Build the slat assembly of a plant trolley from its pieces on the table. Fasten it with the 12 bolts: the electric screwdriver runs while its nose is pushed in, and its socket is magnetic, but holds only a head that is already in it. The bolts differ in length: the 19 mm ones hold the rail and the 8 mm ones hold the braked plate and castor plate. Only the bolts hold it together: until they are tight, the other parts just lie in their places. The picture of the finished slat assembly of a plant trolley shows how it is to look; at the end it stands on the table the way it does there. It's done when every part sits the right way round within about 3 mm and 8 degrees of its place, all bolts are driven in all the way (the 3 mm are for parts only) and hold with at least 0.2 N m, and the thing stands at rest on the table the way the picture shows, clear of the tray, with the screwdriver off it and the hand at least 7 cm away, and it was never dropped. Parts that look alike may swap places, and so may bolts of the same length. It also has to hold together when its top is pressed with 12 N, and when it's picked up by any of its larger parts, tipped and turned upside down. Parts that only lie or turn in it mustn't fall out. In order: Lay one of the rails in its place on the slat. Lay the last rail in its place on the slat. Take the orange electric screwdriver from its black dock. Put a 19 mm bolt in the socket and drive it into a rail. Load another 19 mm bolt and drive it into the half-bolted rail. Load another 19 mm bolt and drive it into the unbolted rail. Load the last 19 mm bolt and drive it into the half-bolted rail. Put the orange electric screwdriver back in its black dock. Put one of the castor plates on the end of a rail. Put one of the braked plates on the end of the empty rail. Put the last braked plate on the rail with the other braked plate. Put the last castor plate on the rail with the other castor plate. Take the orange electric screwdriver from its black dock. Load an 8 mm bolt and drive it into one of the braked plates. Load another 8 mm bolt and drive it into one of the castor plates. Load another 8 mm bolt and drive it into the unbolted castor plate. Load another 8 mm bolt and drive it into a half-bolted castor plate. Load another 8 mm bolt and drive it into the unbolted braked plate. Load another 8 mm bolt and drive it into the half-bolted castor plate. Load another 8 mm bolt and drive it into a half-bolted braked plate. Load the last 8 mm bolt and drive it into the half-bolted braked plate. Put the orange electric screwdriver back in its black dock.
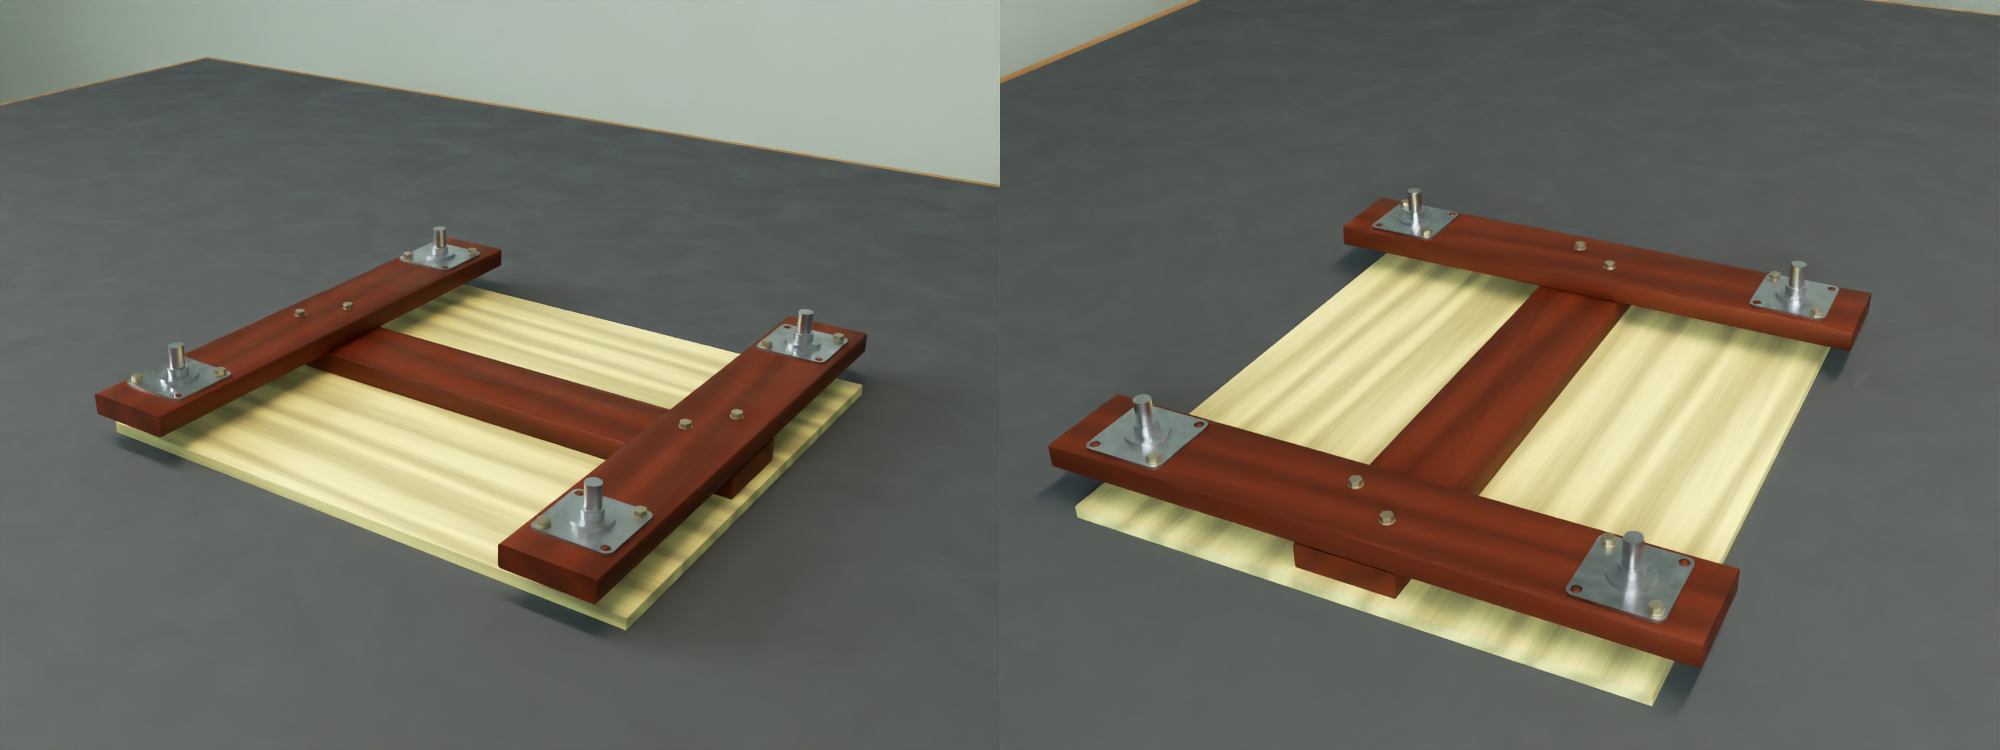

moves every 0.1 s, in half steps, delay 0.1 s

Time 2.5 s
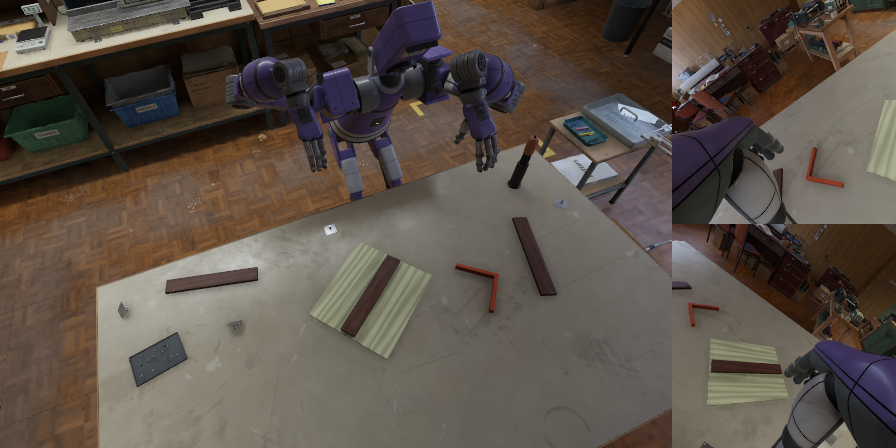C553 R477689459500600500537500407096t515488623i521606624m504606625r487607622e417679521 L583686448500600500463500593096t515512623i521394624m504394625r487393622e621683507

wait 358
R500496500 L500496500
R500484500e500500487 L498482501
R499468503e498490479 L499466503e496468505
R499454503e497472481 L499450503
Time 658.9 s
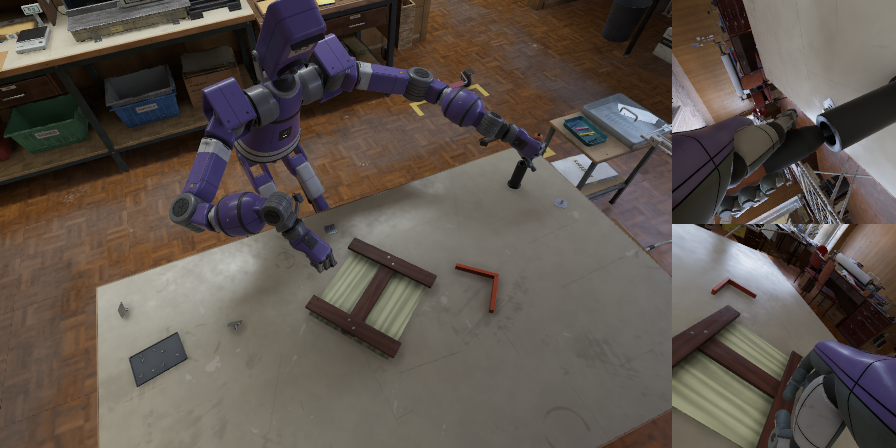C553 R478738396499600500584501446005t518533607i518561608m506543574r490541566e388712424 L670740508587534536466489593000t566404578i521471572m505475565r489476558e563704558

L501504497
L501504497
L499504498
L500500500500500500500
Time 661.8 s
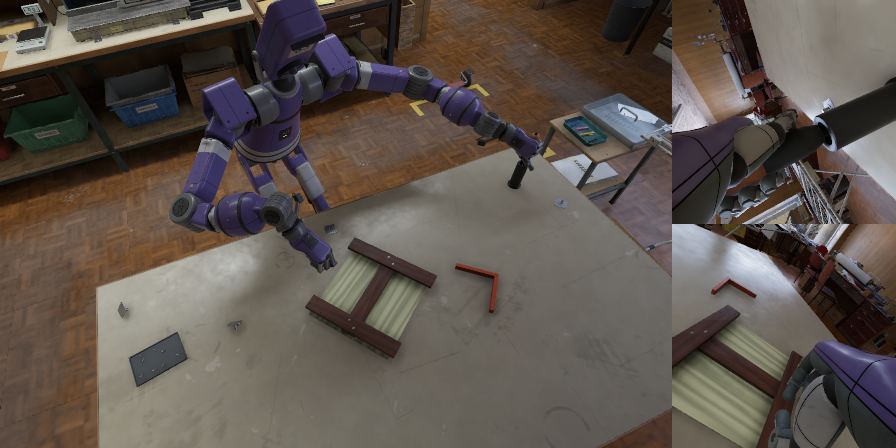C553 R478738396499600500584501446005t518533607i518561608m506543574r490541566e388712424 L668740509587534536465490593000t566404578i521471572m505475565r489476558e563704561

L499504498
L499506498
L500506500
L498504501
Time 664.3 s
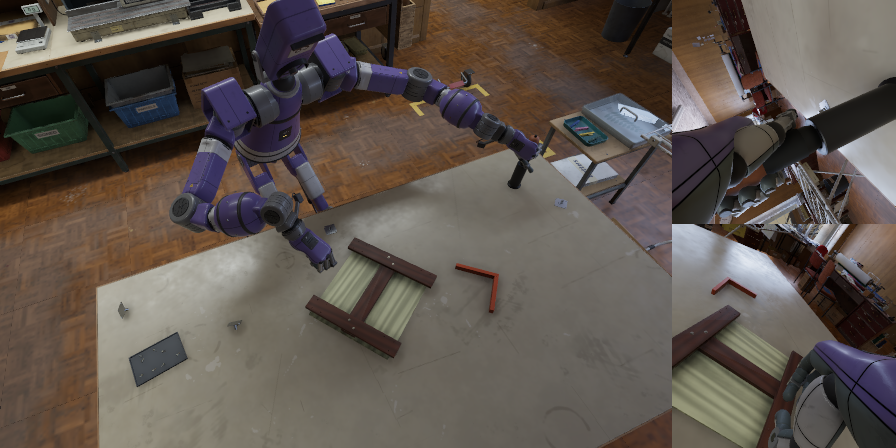C553 R478738396499600500584501446005t518533607i518561608m506543574r490541566e388712424 L669742509587534536465490593000t566404578i521471572m505475565r489476558e563705560

L512498489
L511498490
L506500495
hold
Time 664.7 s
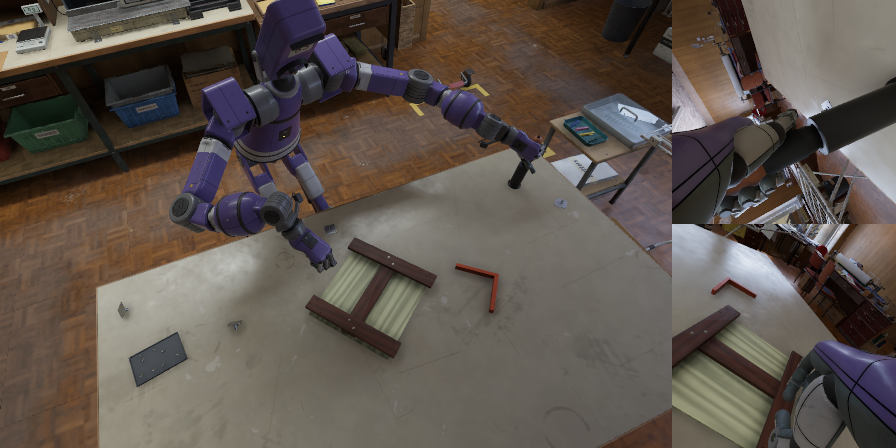C553 R478738396499600500584501446005t518533607i518561608m506543574r490541566e388712424 L670742508587534535466489593000t566405578i521471571m505475564r489476558e563705557

hold
L504500498
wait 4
L504502498
L504504498
hold
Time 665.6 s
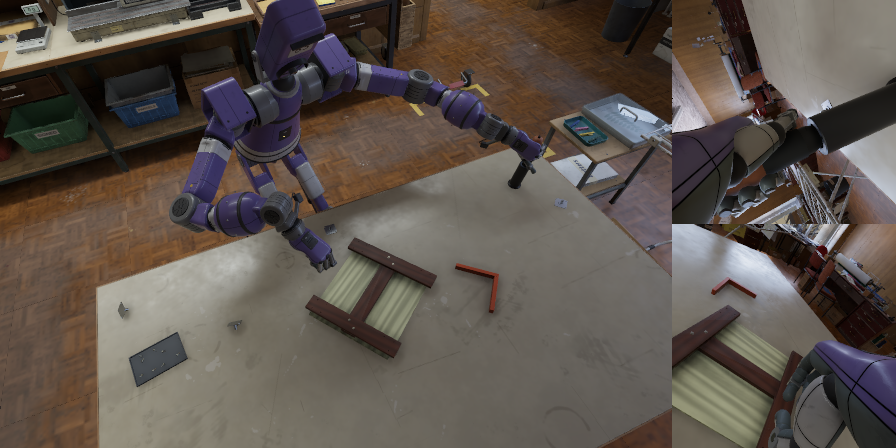C553 R478738396499600500584501446005t518533607i518561608m506543574r490541566e388712424 L671742508587534535466490593000t566405578i521471571m505475564r489476558e563705556

L502506499
L502500499500500500500
hold
hold
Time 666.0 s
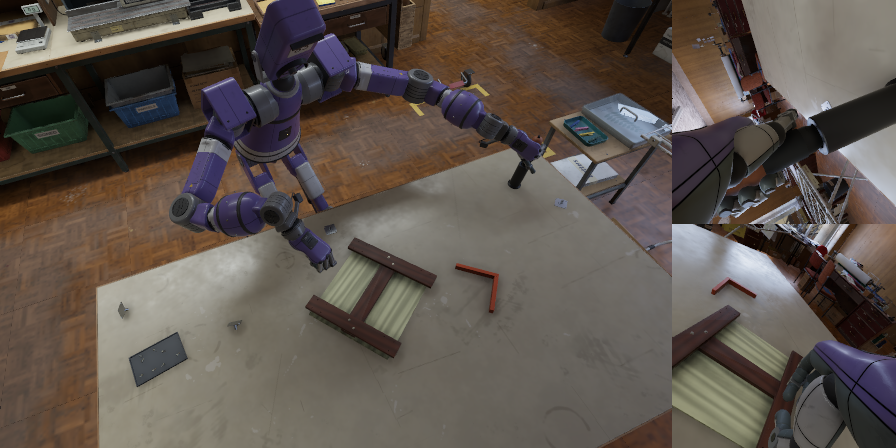C553 R478738396499600500584501446005t518533607i518561608m506543574r490541566e388712424 L670742508587535535467489594000t566405578i521471571m505475564r489476558e563705557

hold
hold
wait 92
L504500498499496498500
L502500499
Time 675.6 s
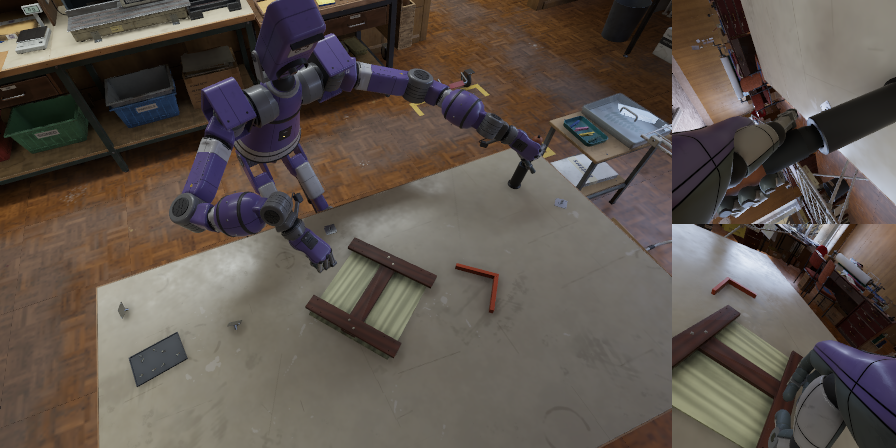C553 R478738396499600500584501446005t518533607i518561608m506543574r490541566e388712424 L670742508587535535467489594000t566405578i521471571m505475564r489476558e563705557

L500502500
L499500503
L499500503496496497500
L499500503
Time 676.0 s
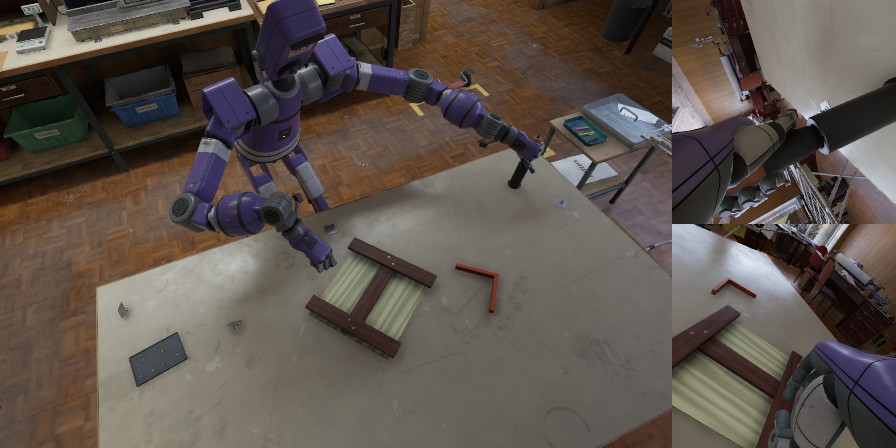C553 R478738396499600500584501446005t518533607i518561608m506543574r490541566e388712424 L670742508587534536466489593000t566405578i521471571m505475564r489476558e563705558

L498500501
L498498501
L498498501
L496498502
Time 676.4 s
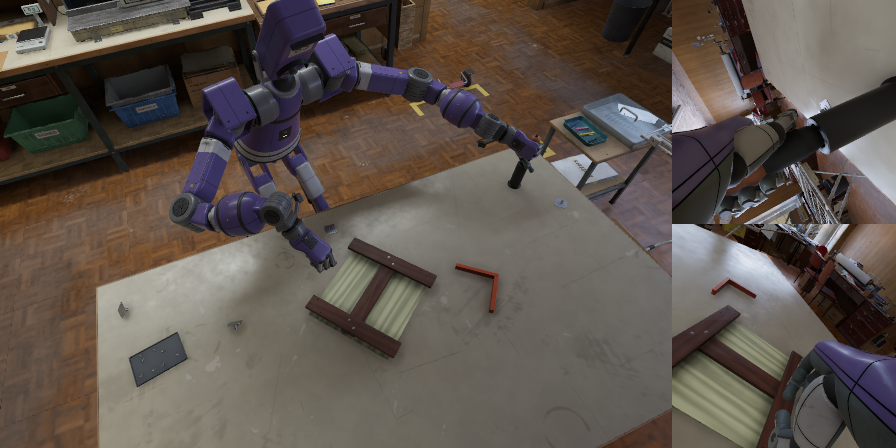C553 R478738396499600500584501446005t518533607i518561608m506543574r490541566e388712424 L669742509587534536465490593000t566405578i521471571m505475564r489476558e563705560

L496498502499498498500
hold
L498500501
hold
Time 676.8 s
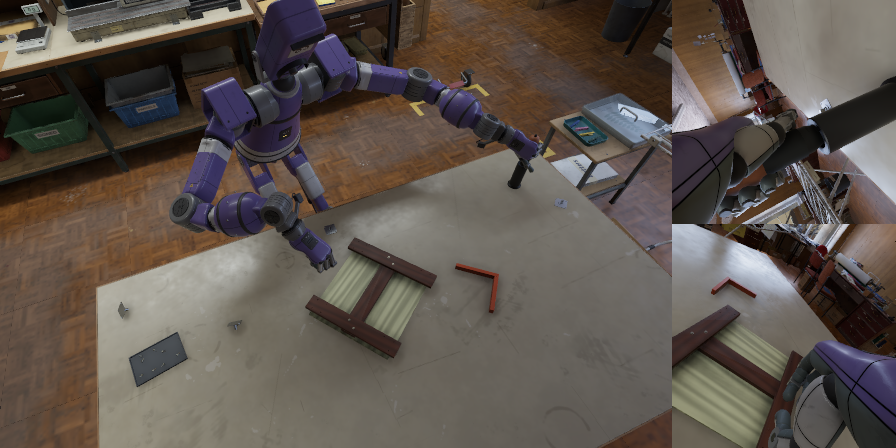C553 R478738396499600500584501446005t518533607i518561608m506543574r490541566e388712424 L669742509587533536465491593000t566404578i521471572m505475565r489476558e563706560

hold
hold
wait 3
L500502500
L500504500
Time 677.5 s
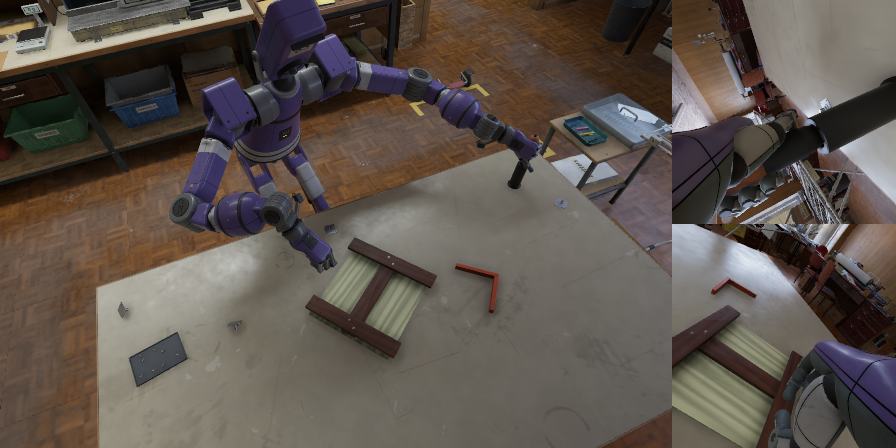C553 R478738396499600500584501446005t518533607i518561608m506543574r490541566e388712424 L669742510587533537464491593000t566404578i521471572m505475565r489476558e563706561

L498504501
L497504499
L500504500
L500506500
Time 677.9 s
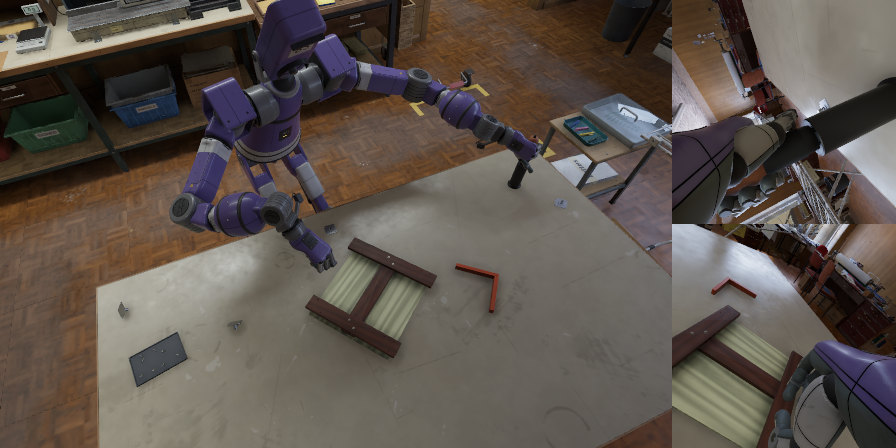C553 R478738396499600500584501446005t518533607i518561608m506543574r490541566e388712424 L669743510587533537464491593000t566404578i521471572m505475565r489476558e563706560

L499498498
hold
hold
hold
hold
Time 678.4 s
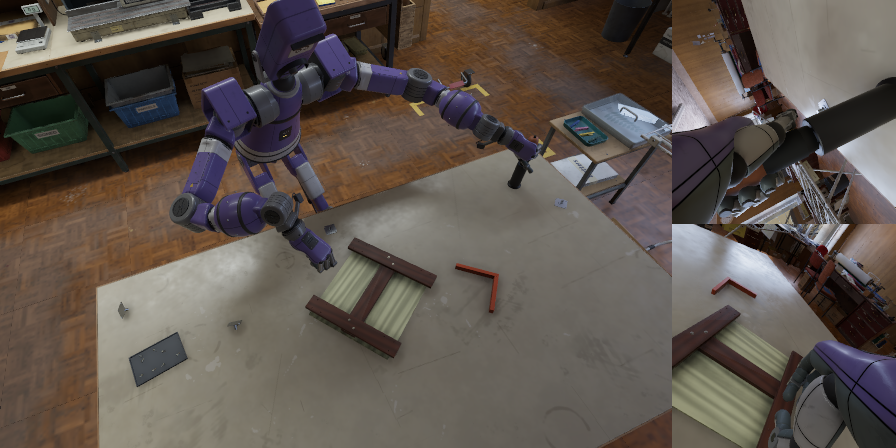C553 R478738396499600500584501446005t518533607i518561608m506543574r490541566e388712424 L669743510587533537465490593000t566404578i521471572m505475565r489476558e563706560

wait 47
L500500500500498500500i500498501m500496500r500496501
Li500484519m500485524r500488524
Li501460531m500462541r499467541
L501500497i502454527m500450538r498451539
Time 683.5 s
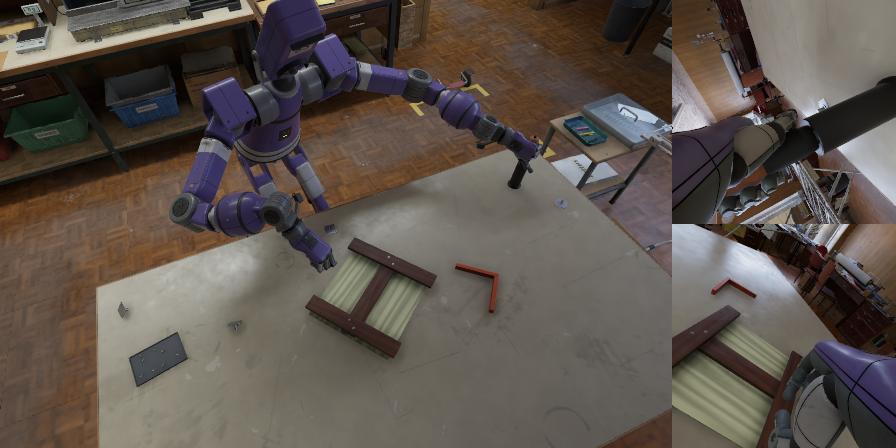C553 R478738396499600500584501446005t518533607i518561608m506543574r490541566e388712424 L668743510587533537464490593000t566405579i521468577m505472571r489474565e563706560

Li502462514m500452522r497454524
Lt499500501i501484504m500474508r499476509
Li500494501m500489503r499491502
Lm500498501
